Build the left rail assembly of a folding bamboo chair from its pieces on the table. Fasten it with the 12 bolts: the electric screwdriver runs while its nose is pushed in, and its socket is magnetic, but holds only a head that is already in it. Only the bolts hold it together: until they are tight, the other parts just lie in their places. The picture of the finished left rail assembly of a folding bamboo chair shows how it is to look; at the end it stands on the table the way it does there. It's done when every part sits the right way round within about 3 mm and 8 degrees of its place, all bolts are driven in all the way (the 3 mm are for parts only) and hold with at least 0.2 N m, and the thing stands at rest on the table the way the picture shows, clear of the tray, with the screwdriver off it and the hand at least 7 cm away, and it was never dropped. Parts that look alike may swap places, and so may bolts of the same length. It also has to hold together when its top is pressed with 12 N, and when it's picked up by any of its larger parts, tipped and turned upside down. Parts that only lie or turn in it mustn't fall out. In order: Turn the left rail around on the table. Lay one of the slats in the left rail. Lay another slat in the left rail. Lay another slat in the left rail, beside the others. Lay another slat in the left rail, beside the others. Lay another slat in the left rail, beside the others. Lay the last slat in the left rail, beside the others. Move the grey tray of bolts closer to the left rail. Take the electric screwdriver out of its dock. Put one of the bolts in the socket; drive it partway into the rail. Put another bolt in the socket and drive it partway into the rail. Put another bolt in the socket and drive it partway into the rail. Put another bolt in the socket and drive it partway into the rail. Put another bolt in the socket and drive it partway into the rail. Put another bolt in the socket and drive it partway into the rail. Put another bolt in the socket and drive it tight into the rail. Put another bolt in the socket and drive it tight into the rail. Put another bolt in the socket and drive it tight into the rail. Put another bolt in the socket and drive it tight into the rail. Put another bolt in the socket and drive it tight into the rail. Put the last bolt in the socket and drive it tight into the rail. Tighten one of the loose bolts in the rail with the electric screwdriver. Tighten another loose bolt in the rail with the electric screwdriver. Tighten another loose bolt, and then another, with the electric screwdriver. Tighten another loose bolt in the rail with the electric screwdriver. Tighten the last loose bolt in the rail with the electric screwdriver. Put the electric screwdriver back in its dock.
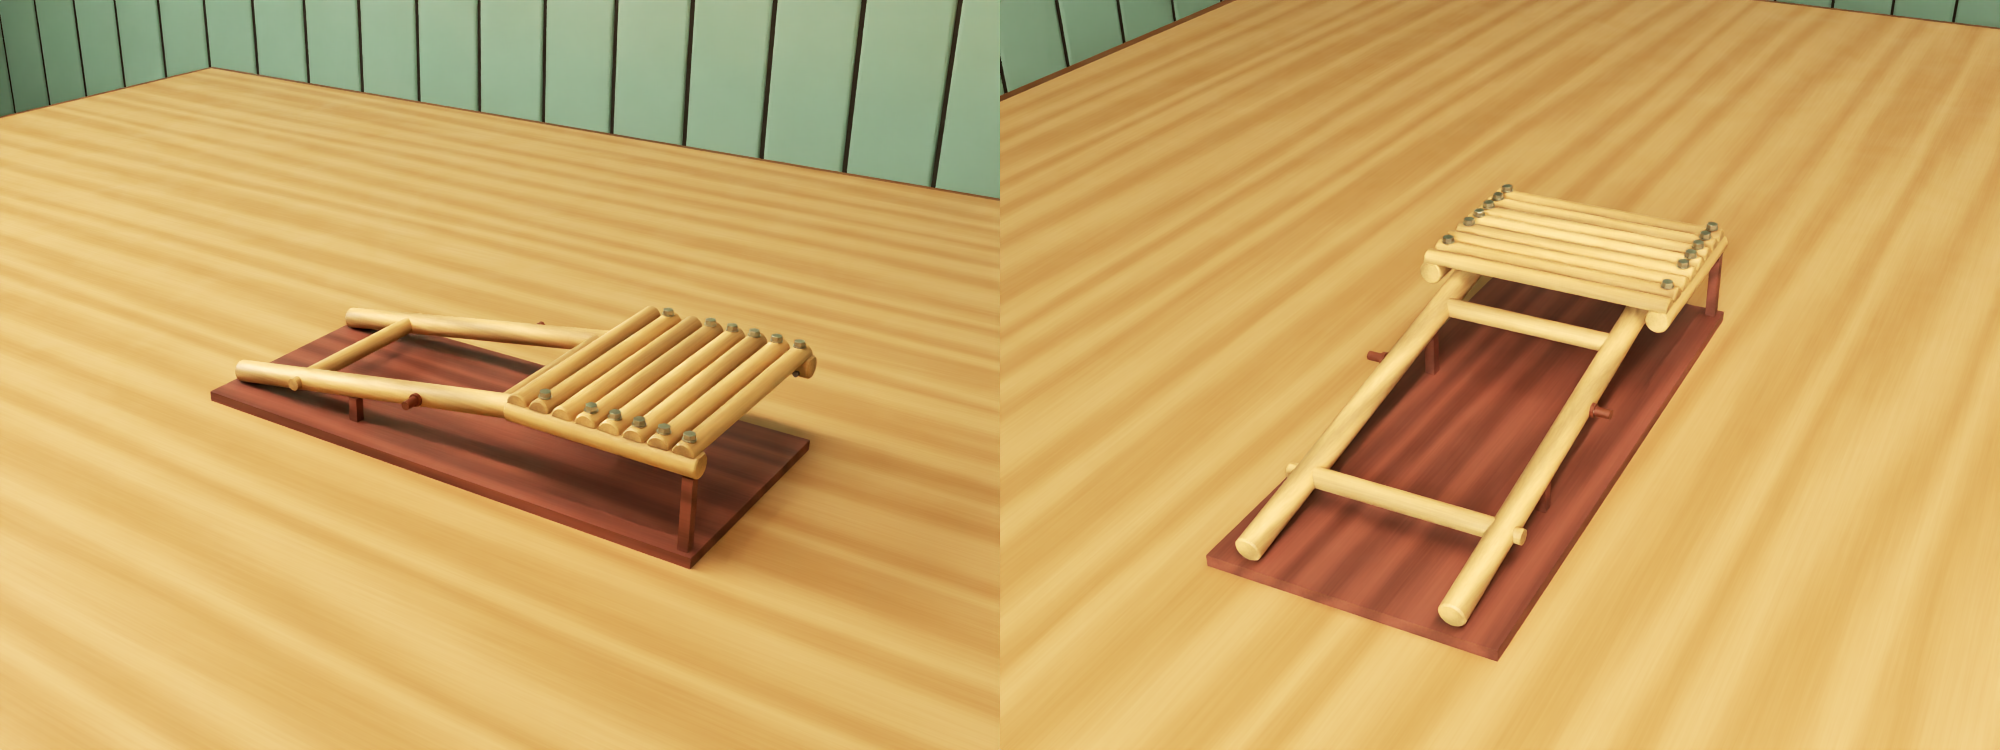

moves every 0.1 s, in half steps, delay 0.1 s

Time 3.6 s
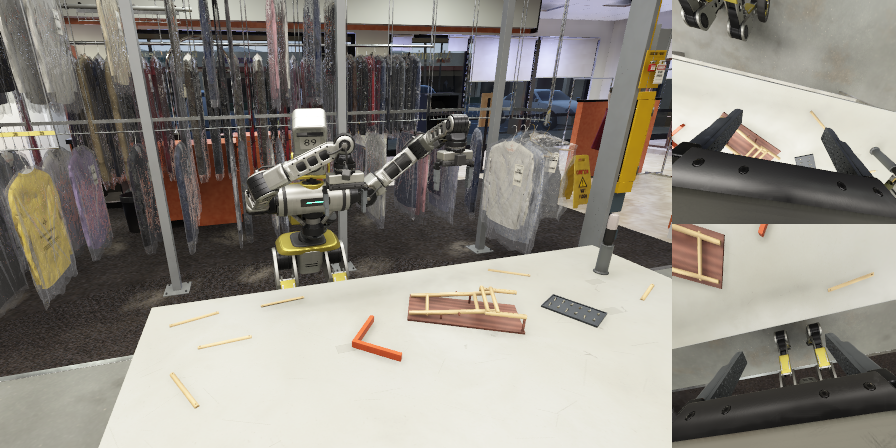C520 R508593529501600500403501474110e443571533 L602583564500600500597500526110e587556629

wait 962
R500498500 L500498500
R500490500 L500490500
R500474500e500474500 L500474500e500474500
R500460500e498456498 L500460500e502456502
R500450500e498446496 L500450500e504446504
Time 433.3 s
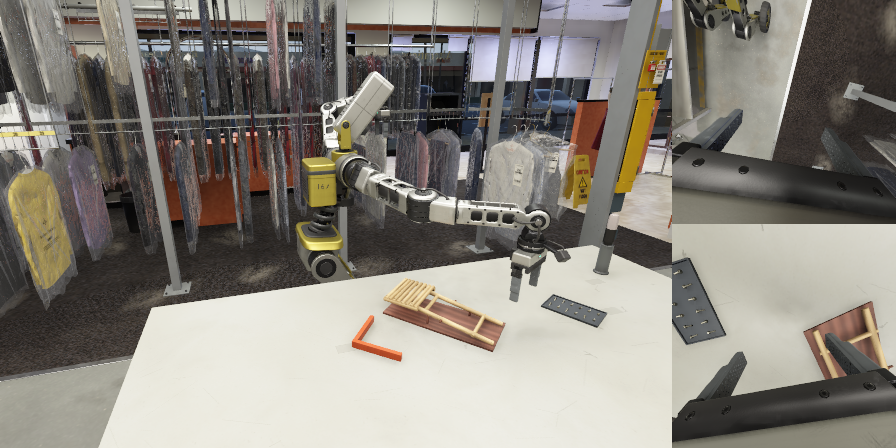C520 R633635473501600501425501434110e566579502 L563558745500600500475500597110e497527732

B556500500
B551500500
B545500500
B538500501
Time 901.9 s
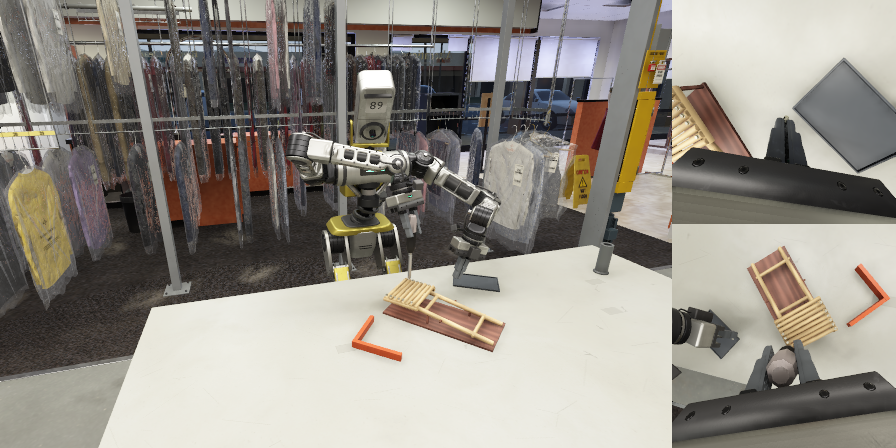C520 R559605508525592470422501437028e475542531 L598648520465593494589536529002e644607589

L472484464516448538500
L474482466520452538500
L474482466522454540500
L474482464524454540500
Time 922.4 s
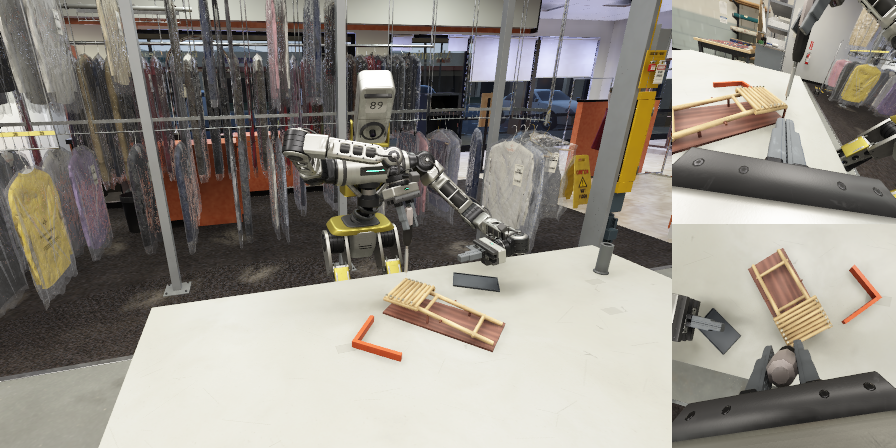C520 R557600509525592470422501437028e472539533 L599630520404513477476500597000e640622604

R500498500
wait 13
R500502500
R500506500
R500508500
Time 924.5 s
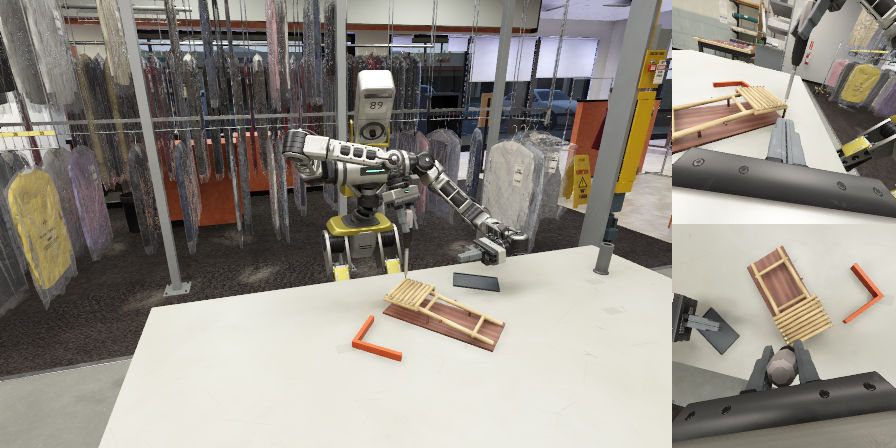C520 R557602509525592470422501437028e472540532 L599630520404513477476500597000e640623604

R500506500
R498506500
hold
hold
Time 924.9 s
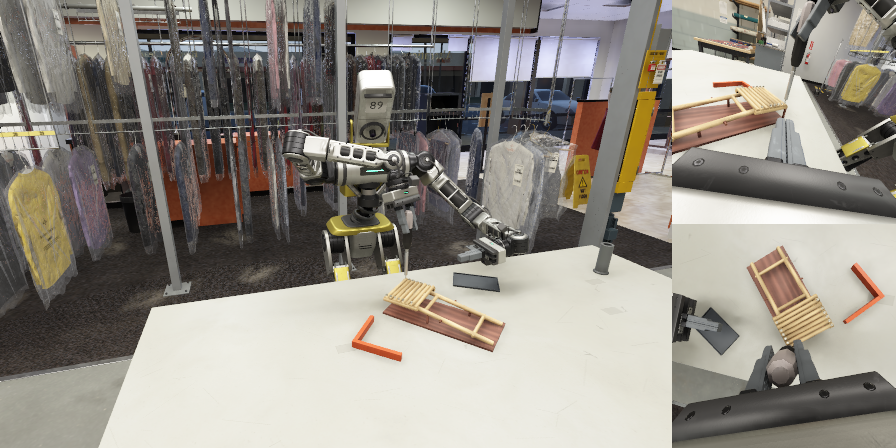C520 R557602509525592470422501437028e472540532 L599630520404513477476500597000e640622604

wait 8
R500504500
R500502500
R502502500
R502502500
R502502502
R502502502
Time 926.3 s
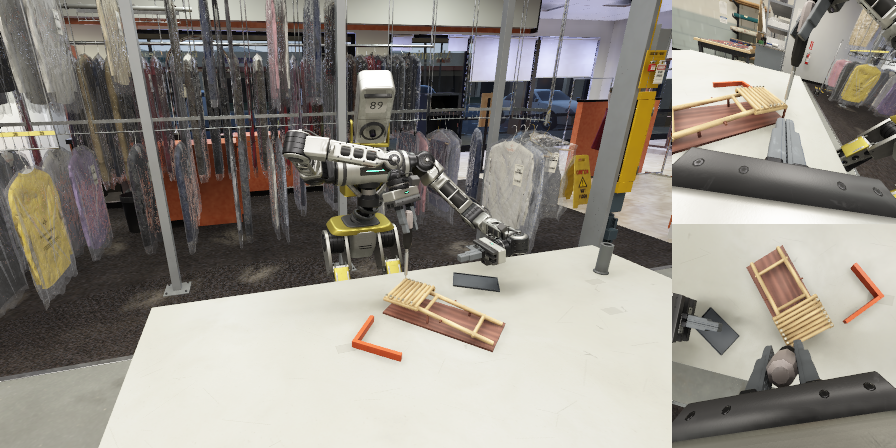C520 R557602509525592470422500437028e472540532 L599630520404513477476500597000e640623604

R502502502
R502500502
hold
hold
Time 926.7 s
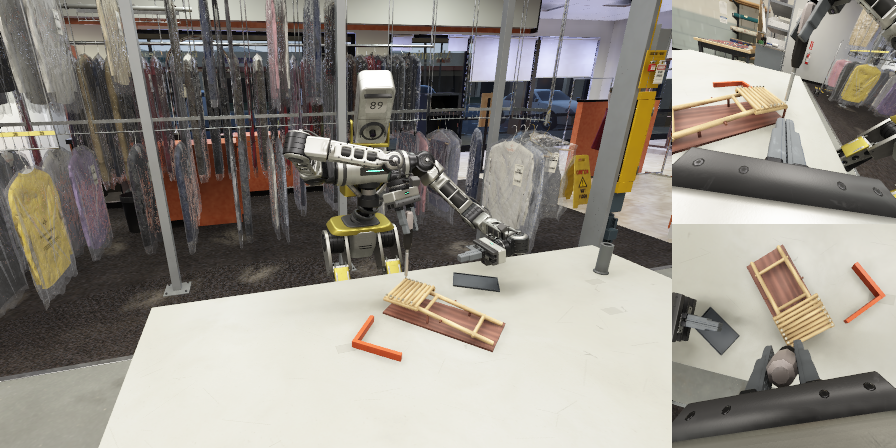C520 R557603510525592470422500437028e473540532 L599630520404513477476500597000e640623604

hold
hold
R500500500
R498500500
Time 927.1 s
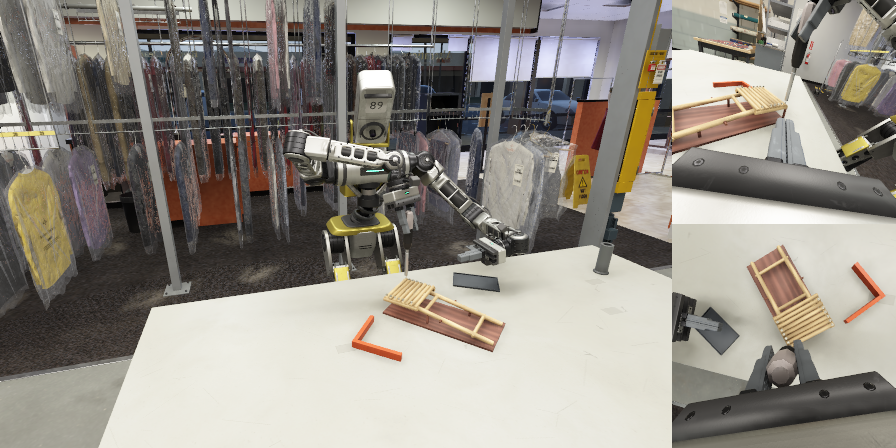C520 R557603510525592470422500437028e473540532 L599630520404513477476500597000e640622604

R498500500
R498500500
hold
hold
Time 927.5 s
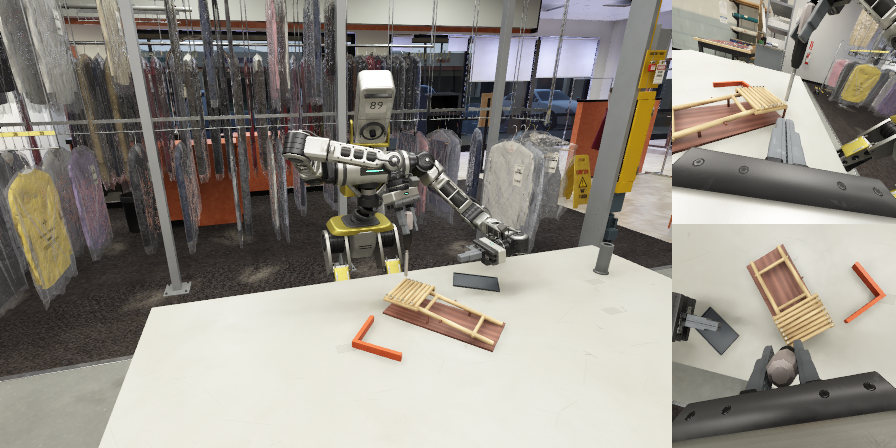C520 R557603510525592470422501437028e472541532 L599630520404513477476500597000e640622604

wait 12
R500500500
R500500498
R500502498
hold
R500502500
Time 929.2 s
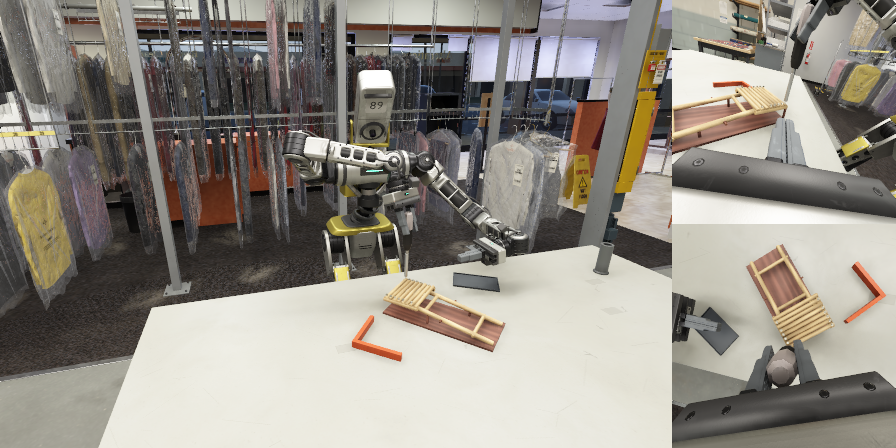C520 R557604509525592470422501437028e472541532 L599630520404513477476500597000e640623604

R500502500
R498504500
hold
hold
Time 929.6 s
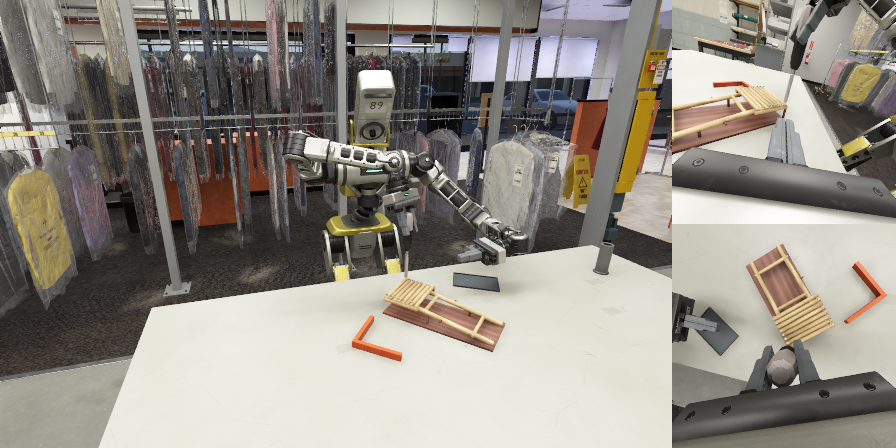C520 R557604509525592470422501437028e472541532 L599630520404513477476500597000e640622604

hold
hold
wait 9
R498504502
hold
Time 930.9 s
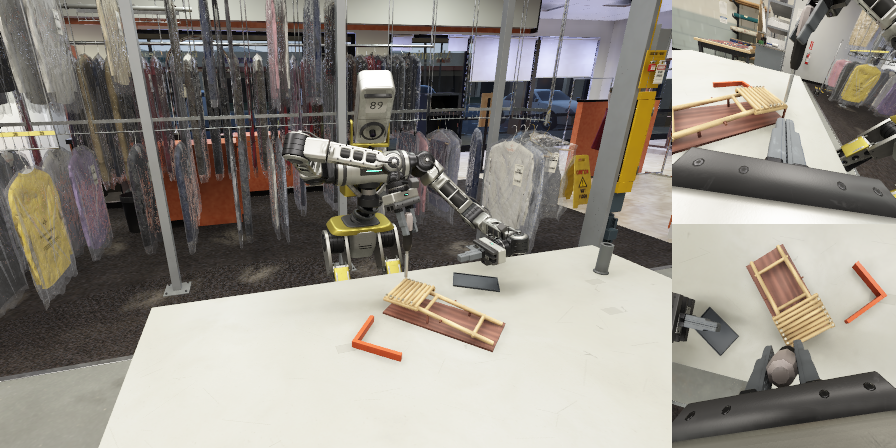C520 R557604509525592470422501437028e472541532 L599630520404513477476500597000e640623604

R496504500
hold
R496504500
R498504498
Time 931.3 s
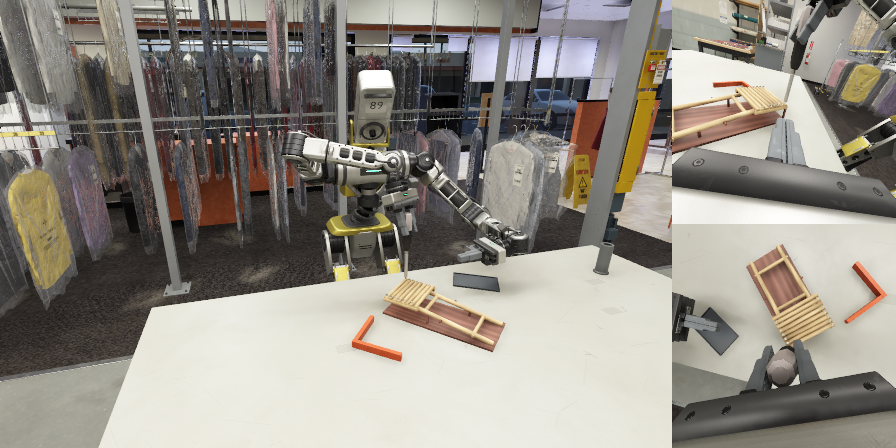C520 R557604509526592470422501437028e471541532 L599630520404513477476500597000e640623604

R500502498
R502502498
R502502500
hold
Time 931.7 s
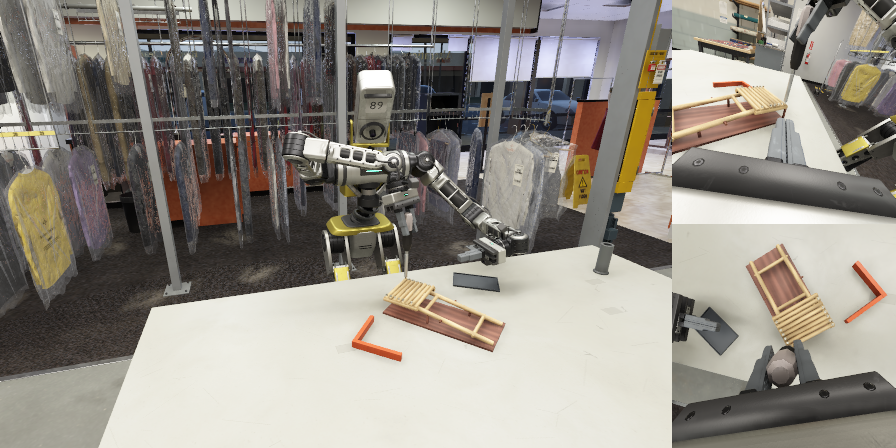C520 R557604509525592470422501437028e472541531 L599630520404513477476500597000e640623604

R500502502
hold
R500502502
R498504502
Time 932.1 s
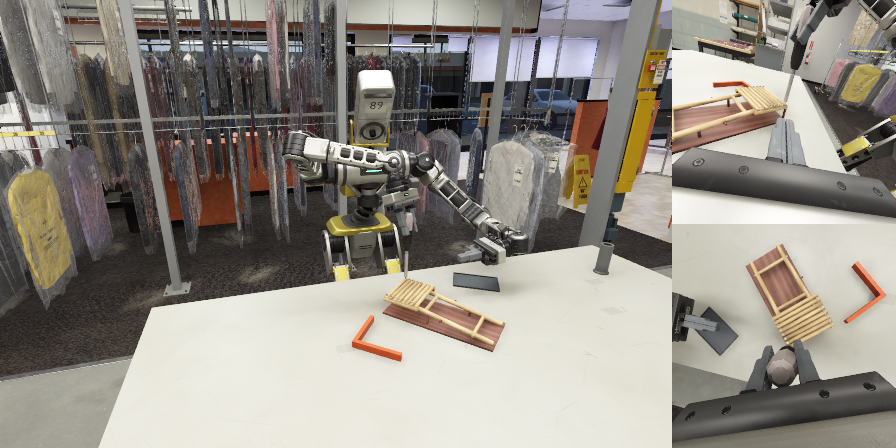C520 R557604509525592470422500437028e472541532 L599630520404513477476500597000e640623604

hold
hold
hold
R500504500
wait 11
R498504502
hold
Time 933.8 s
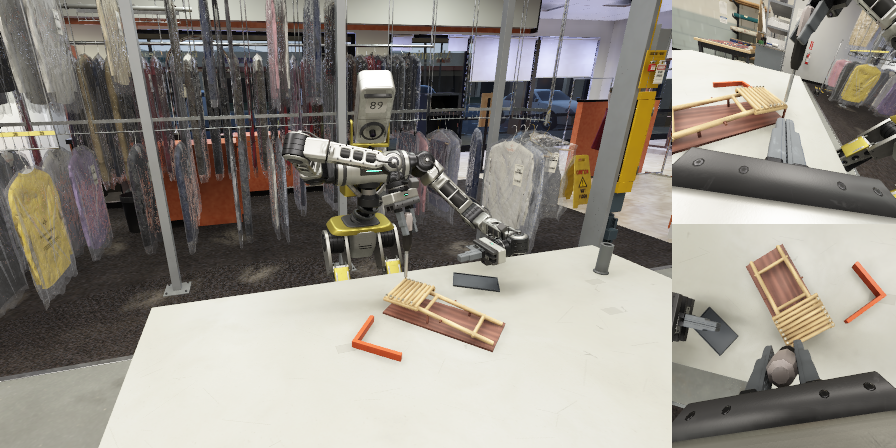C520 R557604510525592470422501437028e472541532 L599630520404513477476500597000e640623604

R498504500
R498502498e502496502
hold
R500504498
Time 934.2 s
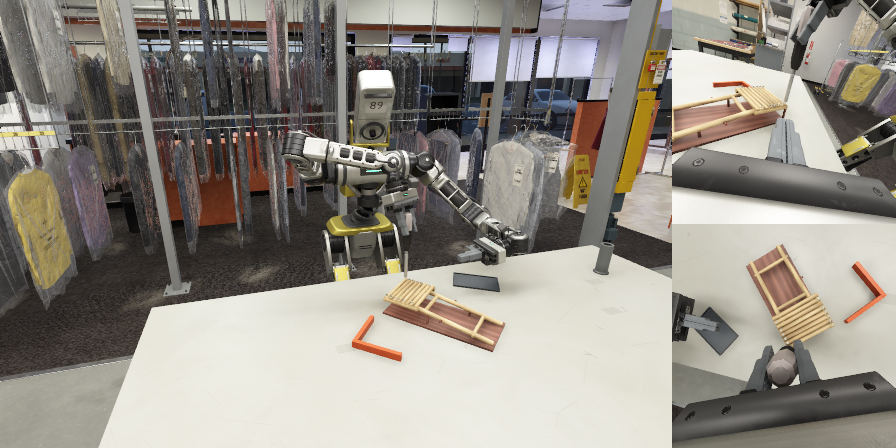C520 R556604510525592470422501437028e472541532 L599630520404513477476500597000e640623604

hold
R500502498
R502502500 L500500500
hold
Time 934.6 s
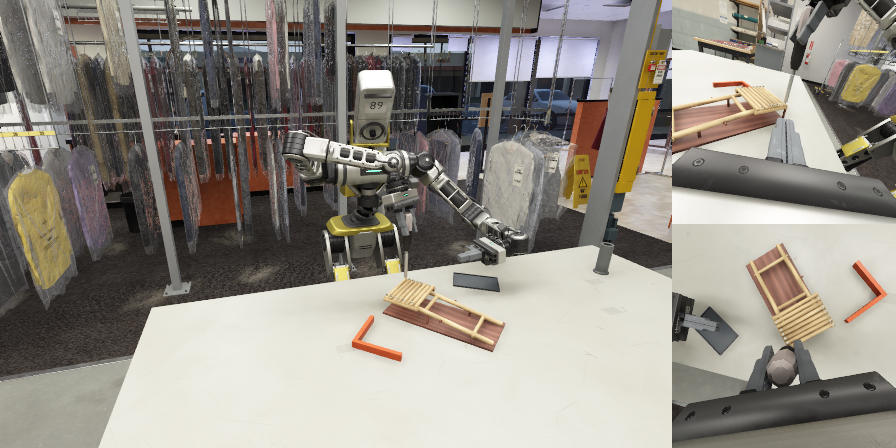C520 R557604509525592470422501437028e472541532 L599630520404513477476500597000e640623604

R500502502
R498502502
R496502502
hold
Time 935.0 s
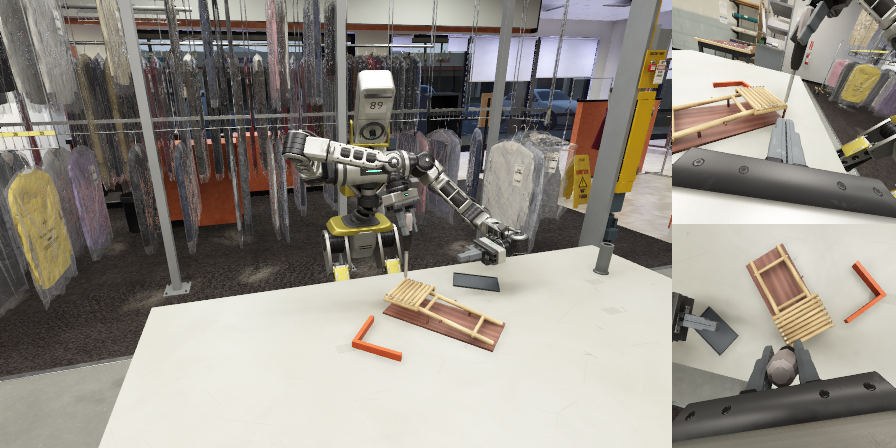C520 R557604510525592470422501437028e472541532 L599630520404513477476500597000e640623604

R498502500
hold
R500502498
hold
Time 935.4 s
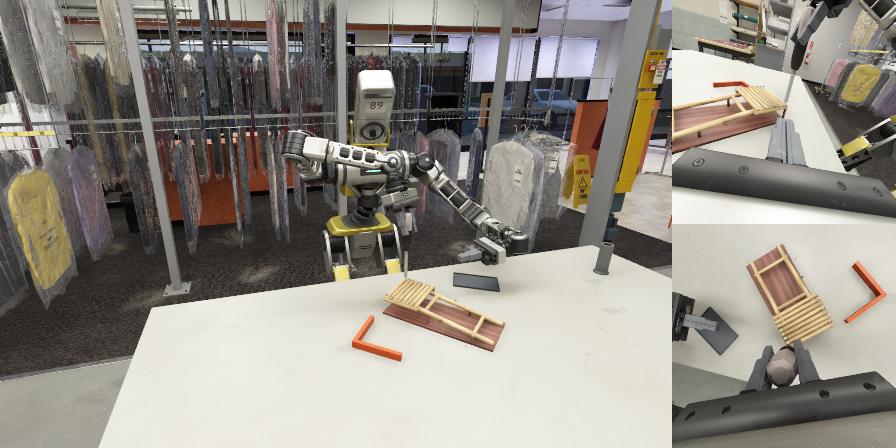C520 R556604510526592470422501437028e472541532 L599630520404513477476500597000e640623604

hold
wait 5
L500496500
L498488500500500498500
R500504500 L496480496500500496500
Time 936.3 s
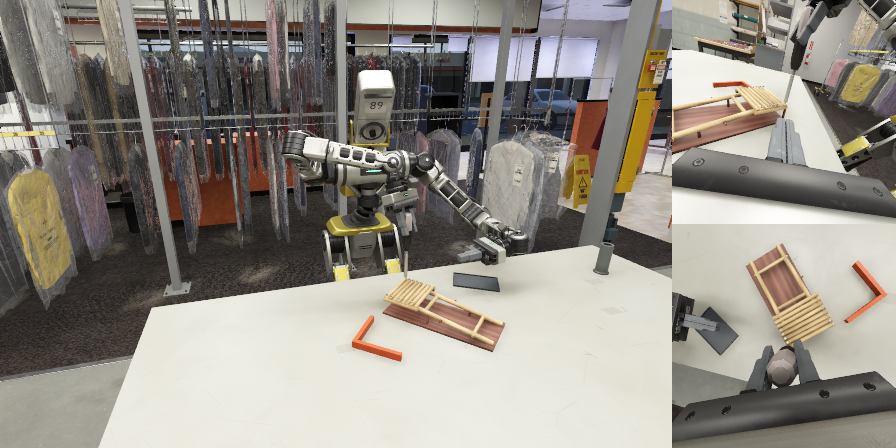C520 R557604510526592470422501437028e472541532 L599630520404513477476500597000e640622604

R500506500 L490474490502500494500
R500508500 L476478478504500492500
R500510500 L458494462504500488500
L444512448504500484500
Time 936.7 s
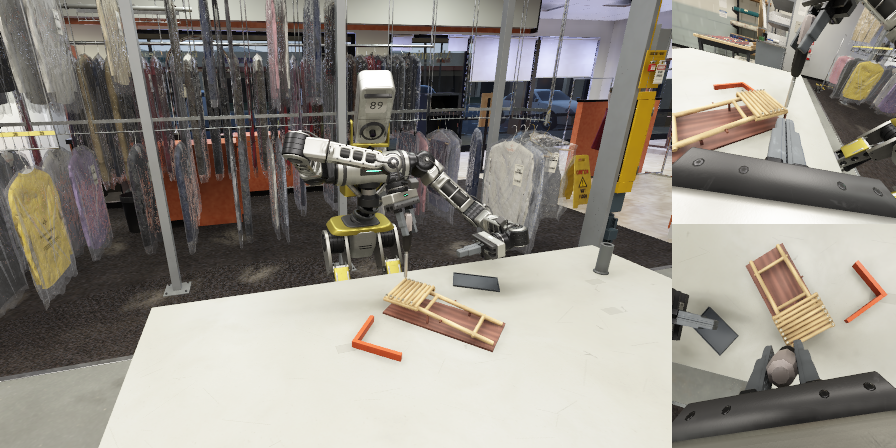C520 R557605510525592470422501437028e472541532 L595625516405519477476499597000e640620599

L436524438504500482500
L432528436504498482500
L430528436504498482500
R500508498 L428530438504500482500
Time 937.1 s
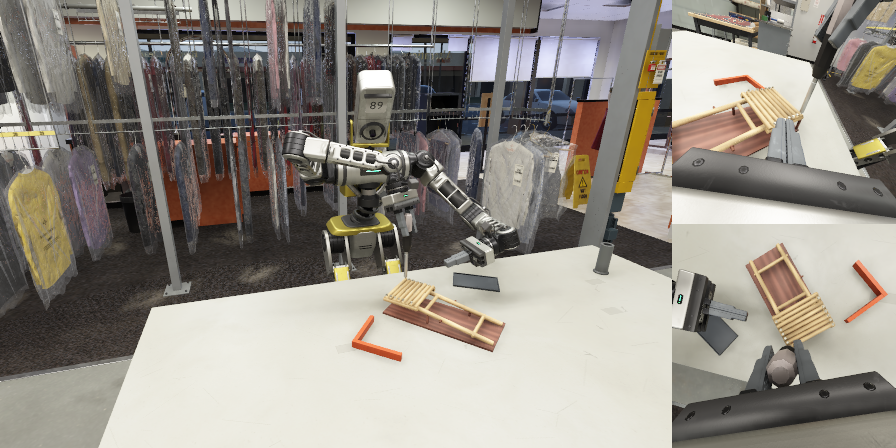C520 R557605510525592470422501437028e472541532 L583629505407530478476499597000e634619589

L426532442504500482500
L430532450502498484500
L438530464502498486500
R498508500 L452528478502500490500
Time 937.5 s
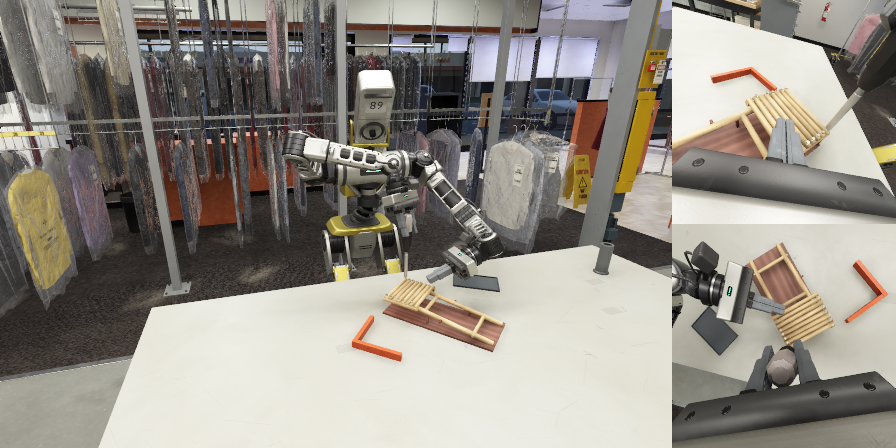C520 R557605510525592470422501437028e472541532 L567636492412543479476500597000e624616575

L468522490
L482518498500498498500
L492514500
L498512500
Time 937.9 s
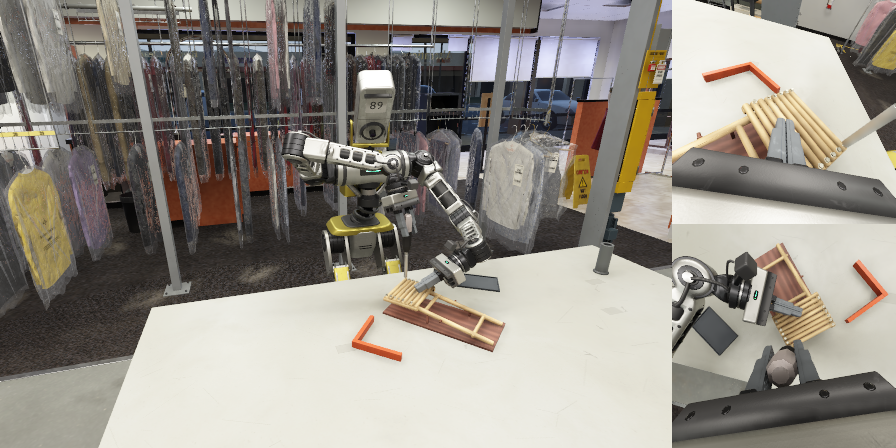C520 R557605510526592470422501437028e472541532 L559641489414547479476500597000e618616572

R500508500 L498512500
hold
hold
hold
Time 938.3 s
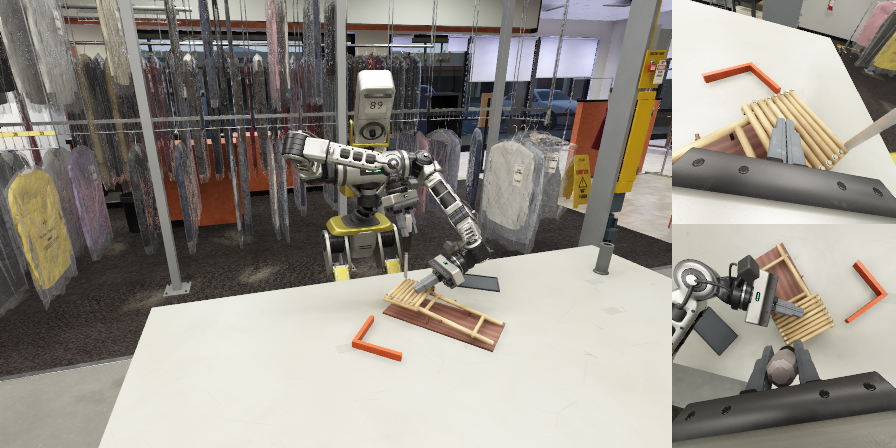C520 R557605510525592470422501437028e472541532 L558641489414546478476501597000e618616572

R500508498
hold
hold
hold
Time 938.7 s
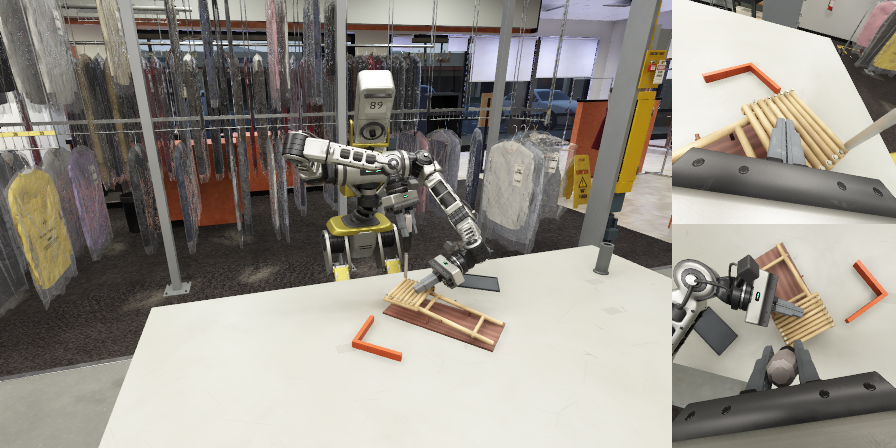C520 R557605510525592470422501437028e472541531 L558641489414546478476501597000e618616572

hold
hold
R500508500
hold
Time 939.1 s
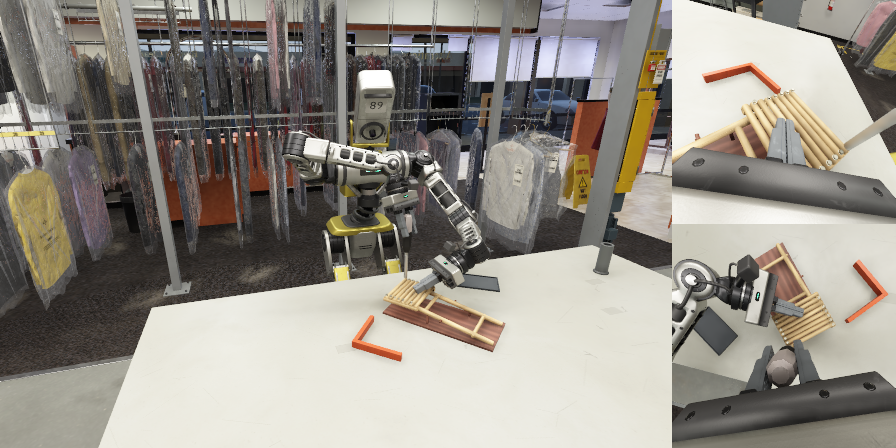C520 R557605510525592470422501437028e472541532 L558641489414546478476501597000e618616572

hold
hold
R500508498
hold
